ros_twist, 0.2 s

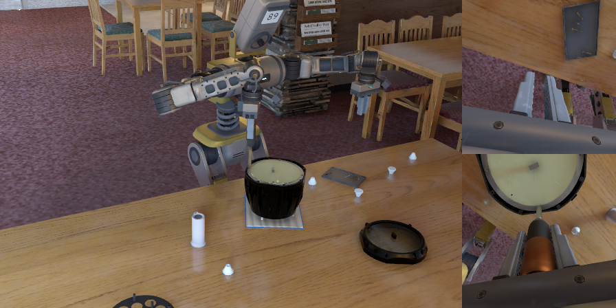R 376 -252 288, 0 1 -100, 69 -73 -1, 30. L 379 311 241, -1 0 -100, -9 -100 0, 14. Base. Camera 1605 -1303 991, -71 56 -44, 61 79 2

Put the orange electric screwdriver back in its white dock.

right_twist: {linear: {x: -0.002, y: 0.002, z: 0.022}, angular: {x: 0.00, y: 0.00, z: 0.00}}
right_gripper: {position: 0.000}
left_twist: {linear: {x: 0.000, y: 0.000, z: 0.000}, angular: {x: 0.00, y: 0.00, z: 0.00}}
left_gripper: {position: 0.014}
cmd_vel: {linear: {x: 0.000, y: 0.000}, angular: {z: 0.00}}
